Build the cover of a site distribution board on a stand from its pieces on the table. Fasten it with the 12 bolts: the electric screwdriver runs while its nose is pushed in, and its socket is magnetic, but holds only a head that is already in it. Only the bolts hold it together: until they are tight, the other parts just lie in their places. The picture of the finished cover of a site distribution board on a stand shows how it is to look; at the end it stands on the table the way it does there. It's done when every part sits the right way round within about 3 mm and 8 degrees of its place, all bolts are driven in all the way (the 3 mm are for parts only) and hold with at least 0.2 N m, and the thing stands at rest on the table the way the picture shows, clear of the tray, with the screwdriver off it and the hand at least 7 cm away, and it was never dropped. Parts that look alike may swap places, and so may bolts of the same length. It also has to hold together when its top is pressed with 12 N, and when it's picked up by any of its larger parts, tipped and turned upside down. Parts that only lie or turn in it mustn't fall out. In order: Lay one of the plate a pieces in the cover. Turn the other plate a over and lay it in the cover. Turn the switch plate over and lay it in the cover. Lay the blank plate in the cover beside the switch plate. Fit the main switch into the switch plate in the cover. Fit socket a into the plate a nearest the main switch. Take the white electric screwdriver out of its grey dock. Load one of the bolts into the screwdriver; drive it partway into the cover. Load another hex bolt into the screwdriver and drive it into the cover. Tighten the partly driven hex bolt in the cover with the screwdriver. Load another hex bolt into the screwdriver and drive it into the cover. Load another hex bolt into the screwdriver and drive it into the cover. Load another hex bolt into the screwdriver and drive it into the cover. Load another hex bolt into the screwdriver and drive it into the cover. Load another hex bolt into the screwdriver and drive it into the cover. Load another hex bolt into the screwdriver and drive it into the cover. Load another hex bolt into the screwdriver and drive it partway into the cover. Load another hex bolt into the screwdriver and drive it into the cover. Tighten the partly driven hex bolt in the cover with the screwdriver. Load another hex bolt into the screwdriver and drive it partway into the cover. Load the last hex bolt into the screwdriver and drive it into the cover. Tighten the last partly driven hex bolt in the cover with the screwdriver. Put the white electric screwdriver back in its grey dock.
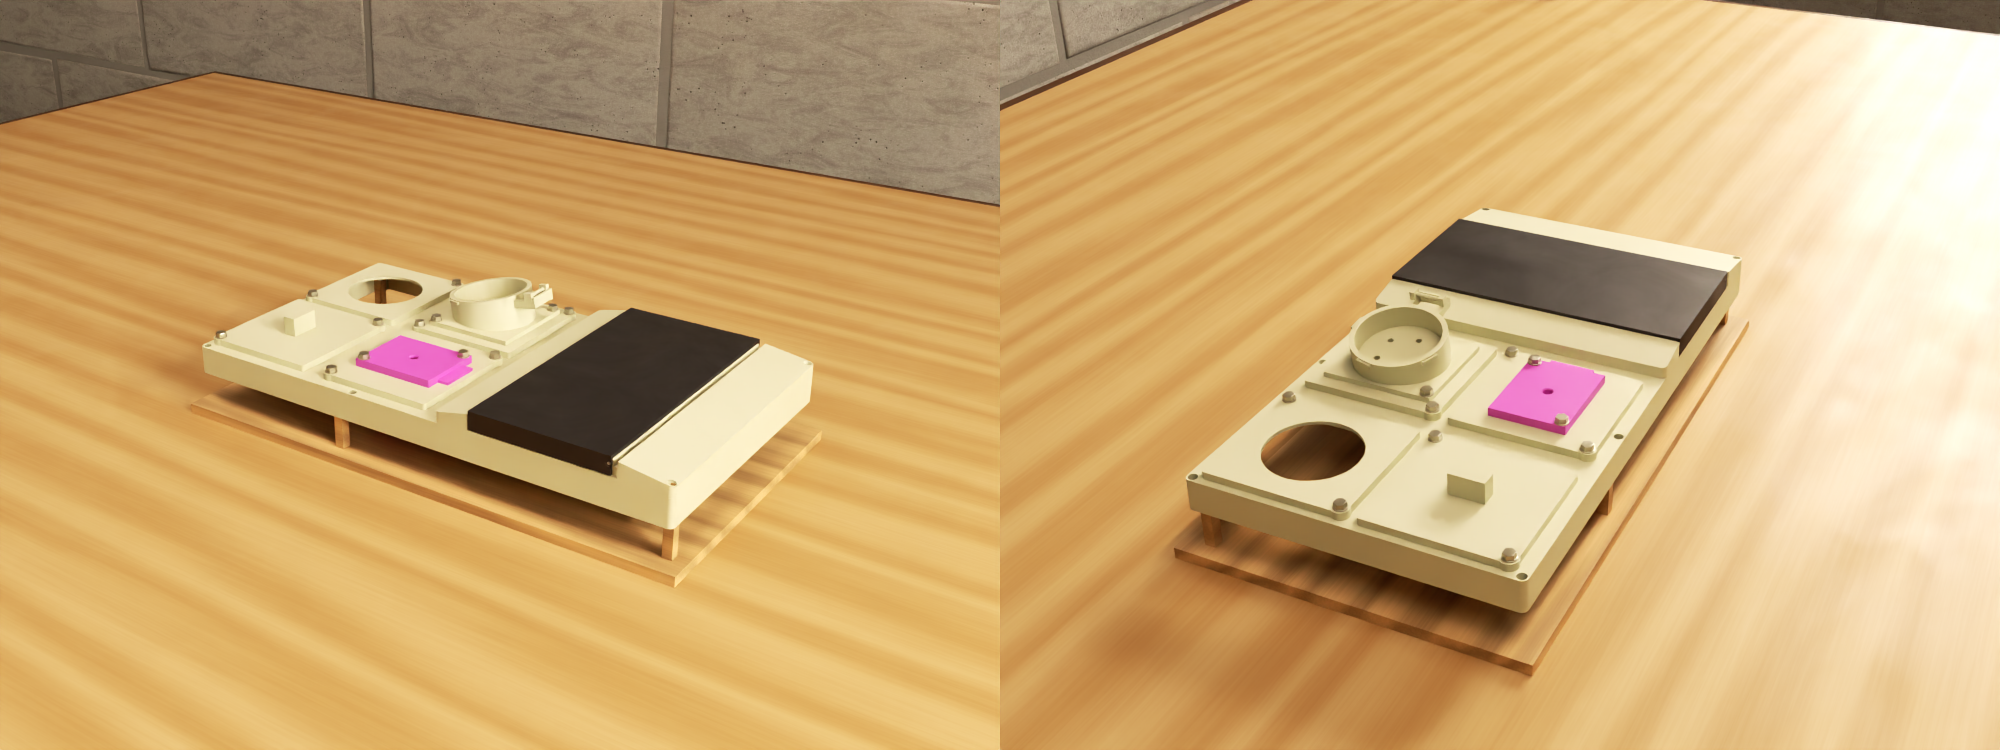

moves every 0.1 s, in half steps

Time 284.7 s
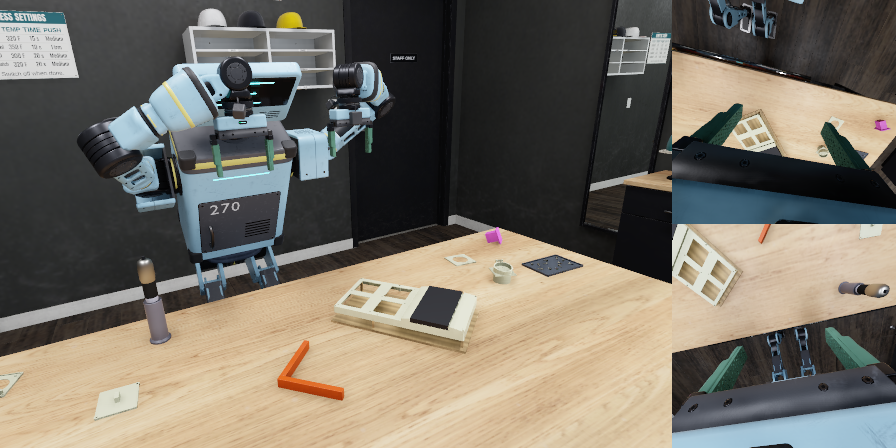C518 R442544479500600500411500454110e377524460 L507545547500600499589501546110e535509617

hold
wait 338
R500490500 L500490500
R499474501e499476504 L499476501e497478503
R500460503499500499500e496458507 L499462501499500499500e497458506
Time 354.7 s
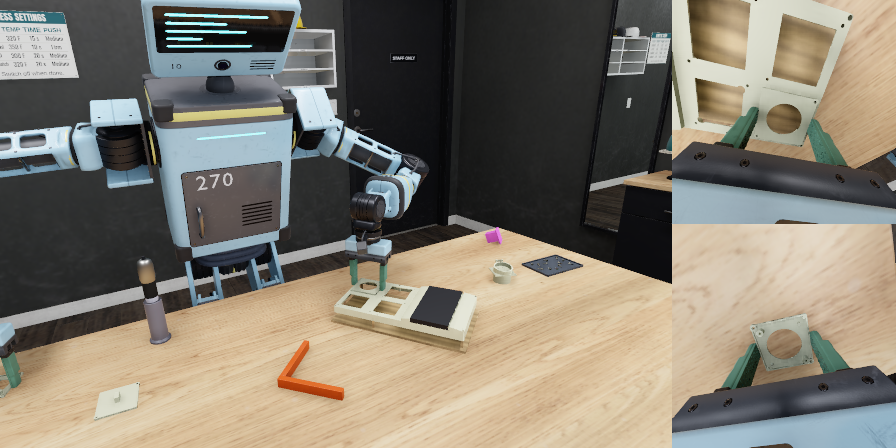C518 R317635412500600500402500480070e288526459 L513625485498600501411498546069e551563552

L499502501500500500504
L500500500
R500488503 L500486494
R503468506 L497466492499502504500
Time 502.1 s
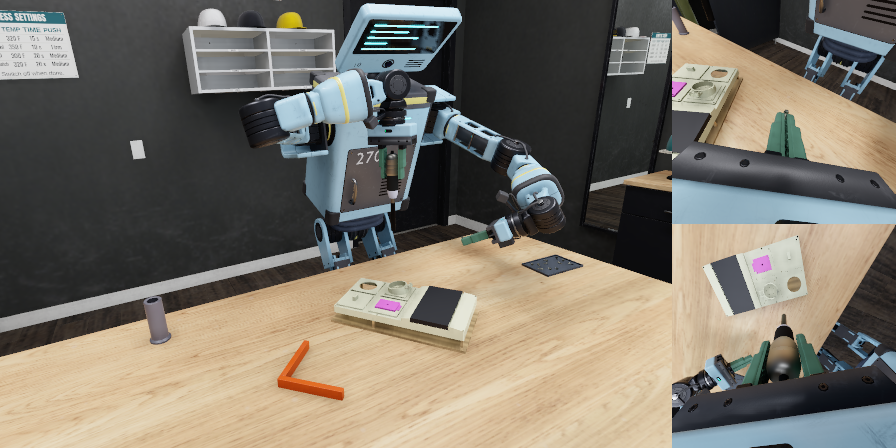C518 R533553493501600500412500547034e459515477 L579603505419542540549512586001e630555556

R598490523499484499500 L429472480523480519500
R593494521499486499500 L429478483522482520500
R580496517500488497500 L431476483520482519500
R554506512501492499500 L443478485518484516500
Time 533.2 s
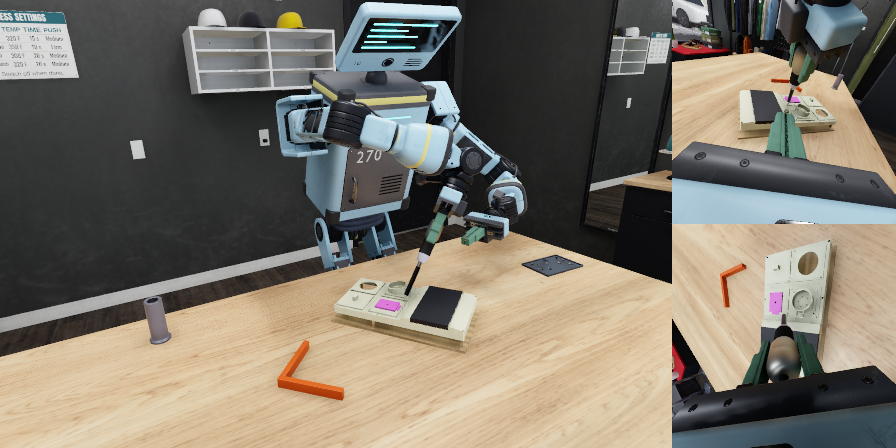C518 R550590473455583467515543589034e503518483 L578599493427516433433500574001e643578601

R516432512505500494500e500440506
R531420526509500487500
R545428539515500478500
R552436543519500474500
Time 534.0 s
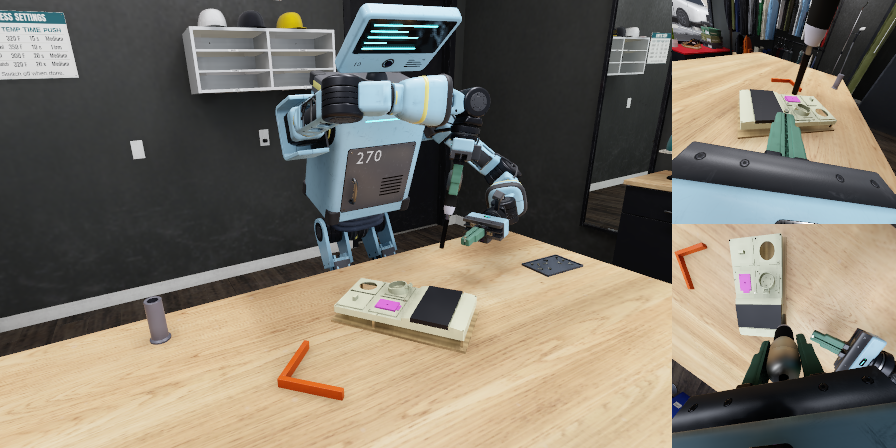C518 R568563488483598488524516596034e501505484 L578599493427517434433499574001e644578601

R551458534520500472500
R539476526515500478500
R525498515509500487500
R513508507505500494500
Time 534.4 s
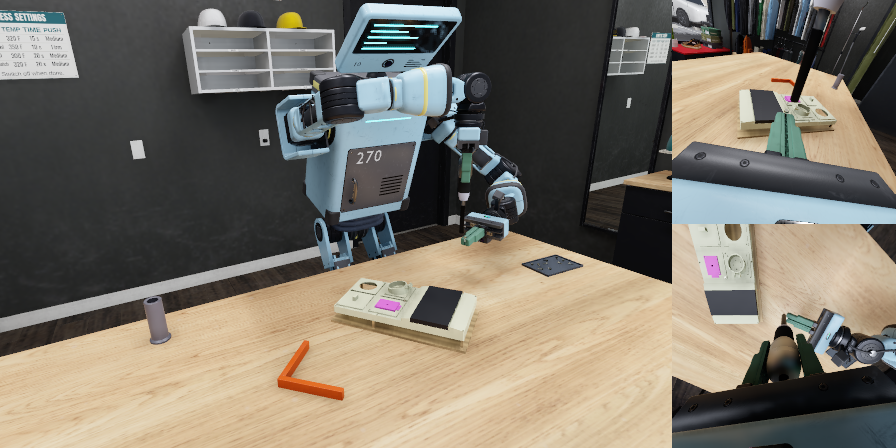C518 R577558493499600499525501597034e501506484 L578599493427517434433499574001e644579601

hold
hold
hold
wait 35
L499498501
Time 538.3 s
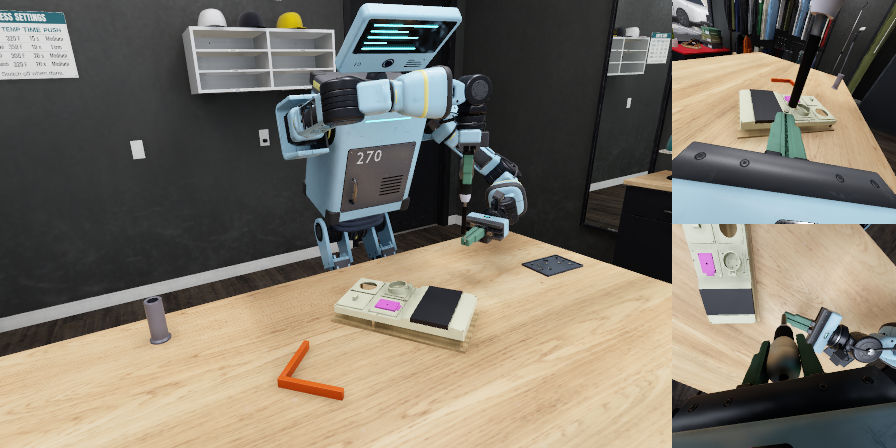C518 R577559494500600500525500597034e501507484 L578599493427517434433499574001e644579601

L494496503
L493494504
L494492503
hold
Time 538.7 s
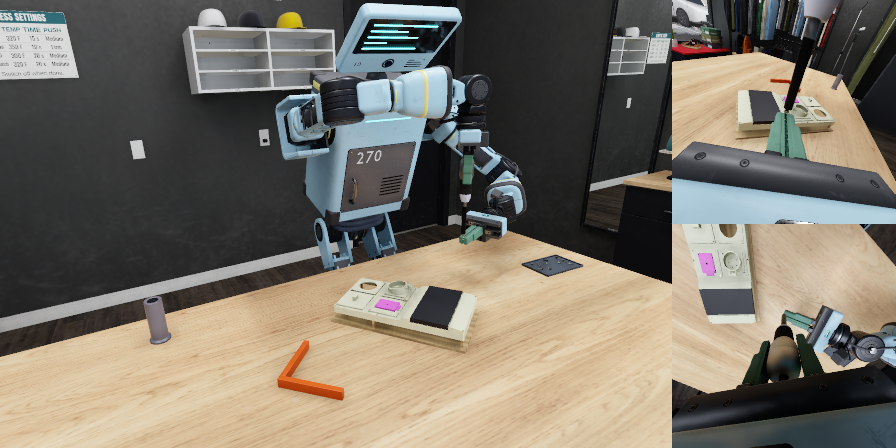C518 R577559494500600500525500597034e501507484 L577598493427517434432499574001e645578601

L499496501
hold
L500496500
R500498500500496500500
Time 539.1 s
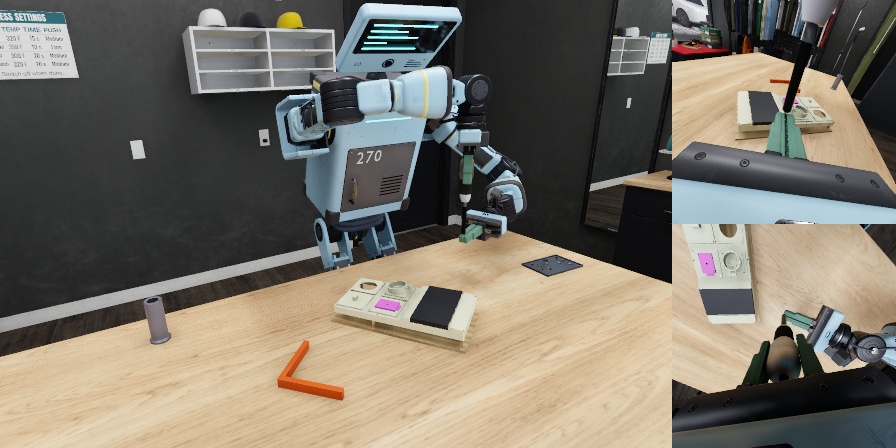C518 R577559494500600500525500597034e501507484 L577597494427517434433499574001e645577601

R500498503500482500500e499494501 L501496499
R500498503500466500500
R499498501500448500500 L500496500
R500502500501434501500
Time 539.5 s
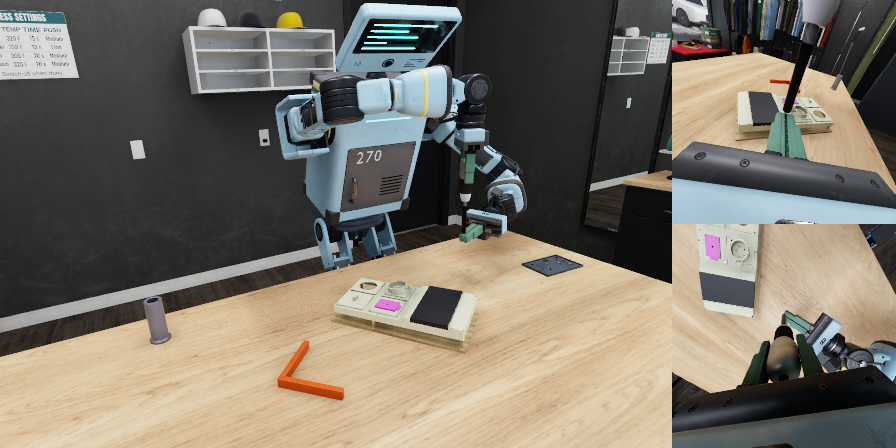C518 R577558494500600499501501600034e501506484 L577597494427517434433499574001e645577601

R500502500500430500500
R500500500500430500500 L500498500
R500500500500430500500
R500498500500428500500
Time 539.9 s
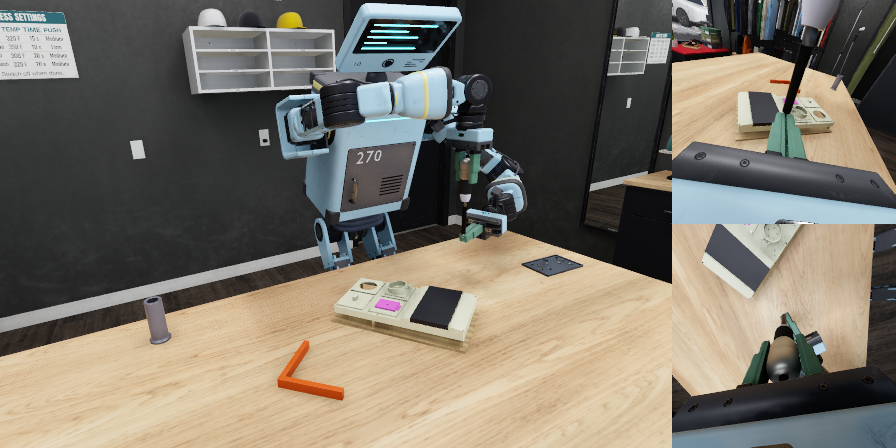C518 R577559494500600500451500587034e501509483 L577597493427517434433499574001e645577601

R500498500500428500500
R497498500500430500500
R497498500500428500500 L500500500
R497498500500438500500
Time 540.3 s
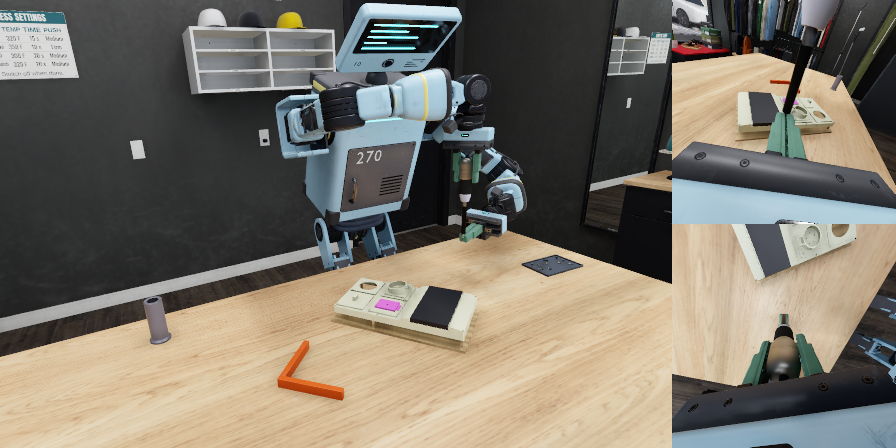C518 R577559494501600500413501550034e501510483 L577597493427517434433499574001e645577601

R500498500500464500500
hold
hold
hold
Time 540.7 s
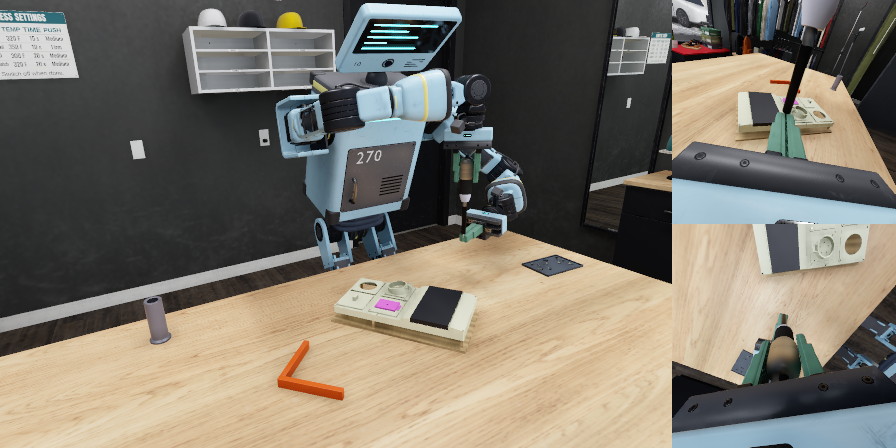C518 R577559494501600500407501536034e501511483 L577597493427516433432499574001e645577601

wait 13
L500498500
hold
hold
hold
hold
hold
hold
hold
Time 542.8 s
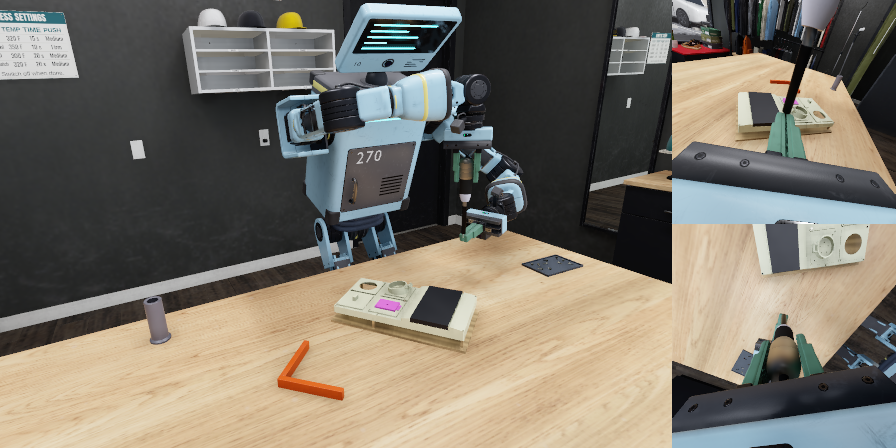C518 R577558494501600500407501536034e501511483 L577597493427517434433499574001e645577601

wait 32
L500502500500500500514
L500502500500500500508
hold
hold
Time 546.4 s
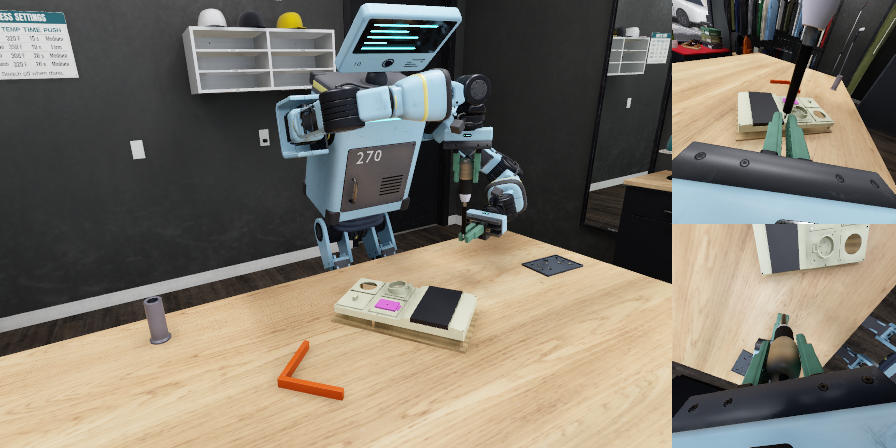C518 R577559494501600500407501536034e501511483 L577597493427517434433499574007e645577601

L504500504
L520500513503498500500
R496498499 L540500518507496498500
R484492491 L558500511517490494500
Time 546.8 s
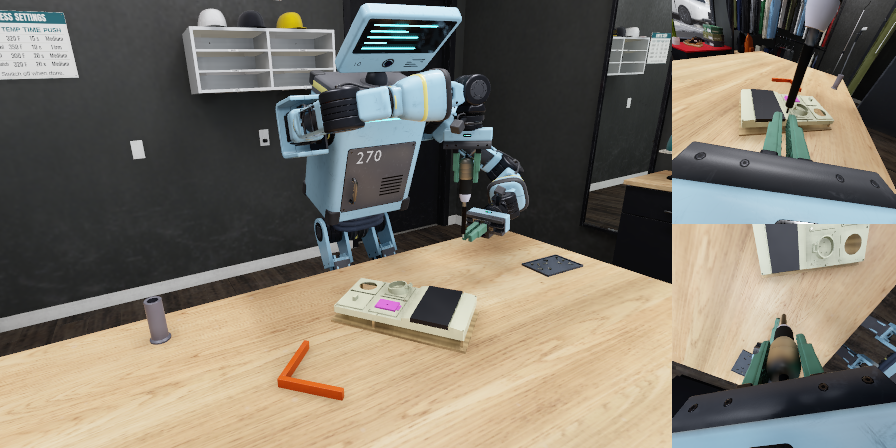C518 R577559494501600500407501536034e500511483 L581597496428519433431498573007e647575604

R468490478e466490490 L569500499525484491505
R444502464 L573496489529482489500
R425520455 L572496485531482490500
R416530449 L569494485532480492500e536396473
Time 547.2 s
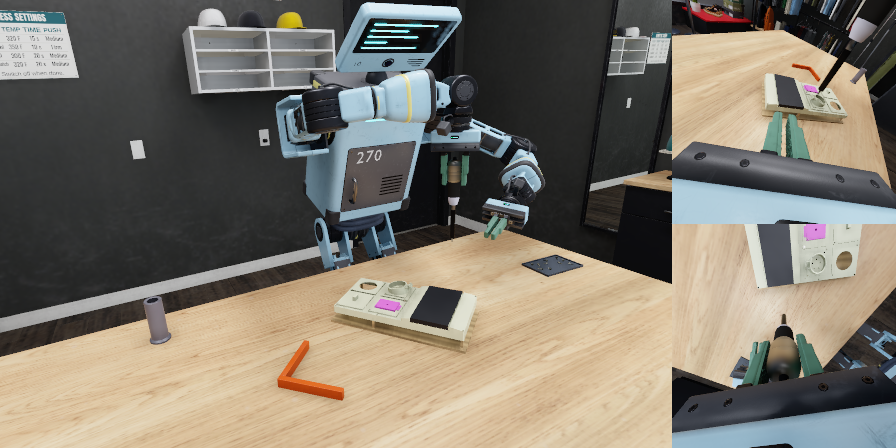C518 R566560487501600500407501536034e489511479 L597596494439537430423489562007e657557602

R415530451 L569494488534480490500
R415528448 L572494490532480489500
R412530445 L571498495532480489500
R412528445 L566502499531480490500
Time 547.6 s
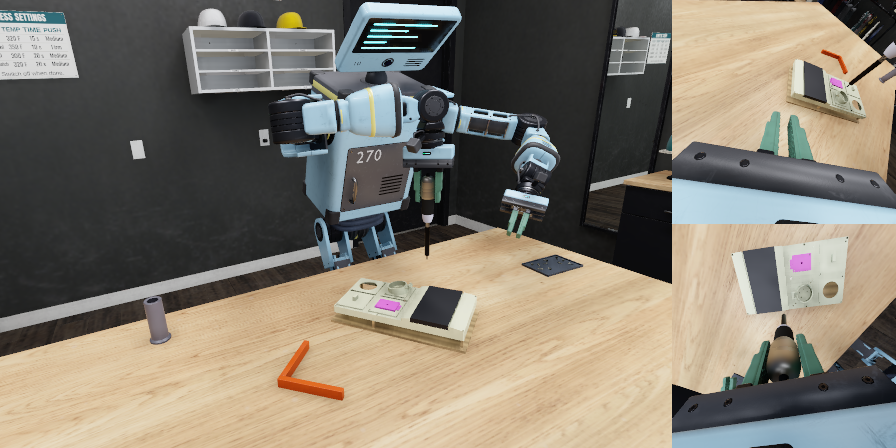C518 R547566475501600500407501536034e470516476 L611595492452557433413482547012e662538597

R410528449 L564508502531480490500
R411526452e418510509 L557514509532480489500
R410526449 L554516515532480489500
R410526449 L553524522532480489500
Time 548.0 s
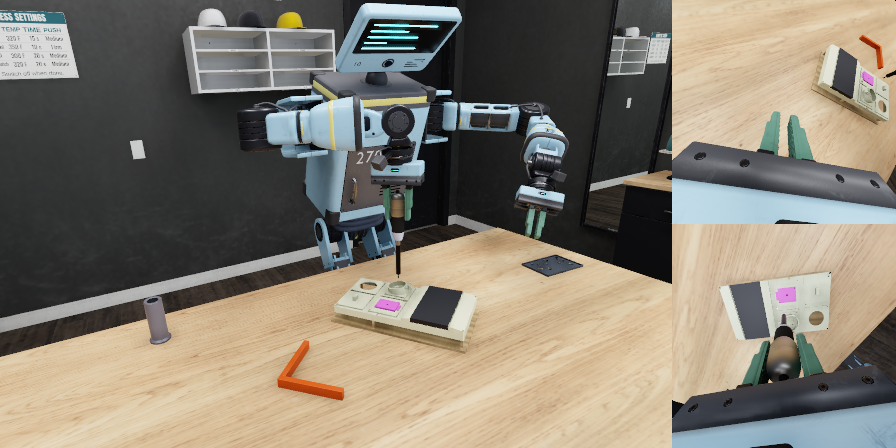C518 R528573464501600500407501536034e451520478 L624598494466575443406480529012e662530595

R416526449 L551528528531480490500
R430534454 L548534534531480490500e497480489
R449538466 L547536538532480489500
R474540484 L544540541532480489500
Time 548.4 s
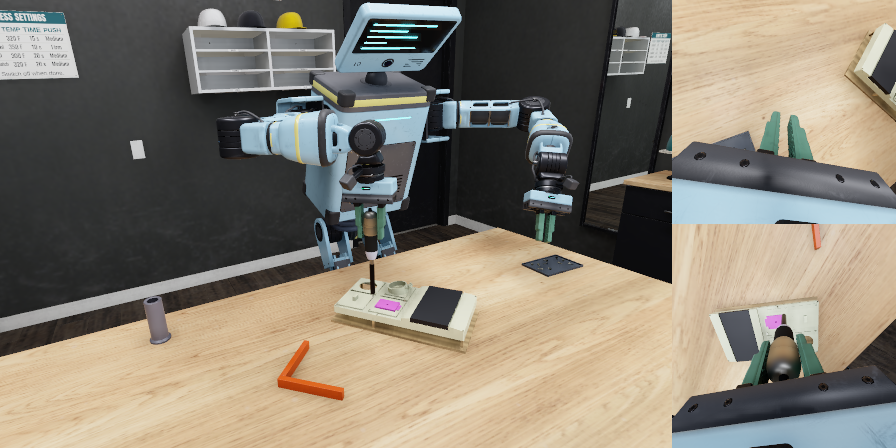C518 R512580455501600500407501536034e440523482 L635605501480588458402483510012e662525593

R493536496 L541546547532480492500
R501522501 L540548551532480492500
R501506501 L537548554532480489500
R500502503 L537548554532482489500
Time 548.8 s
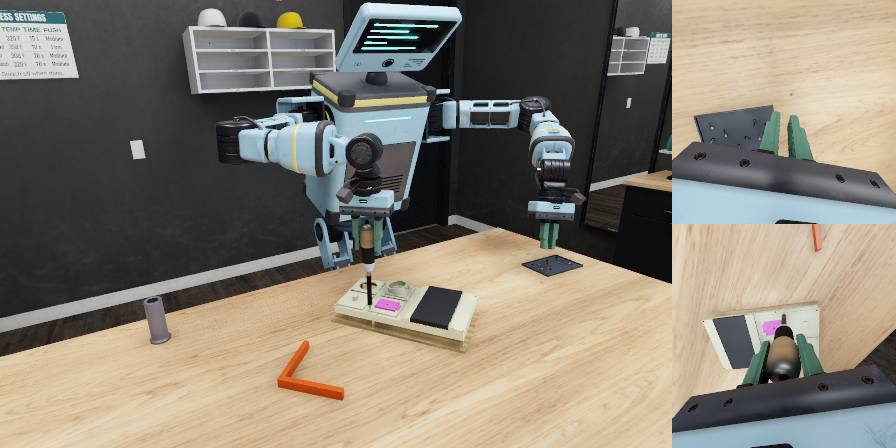C518 R512585454501600500407501536034e439526482 L643615511491597478401489491012e661526591

L539546555531482490500
L533548550528482491500e494508480
R500500500 L525552540524486492500
R500500500 L515548522514492497500
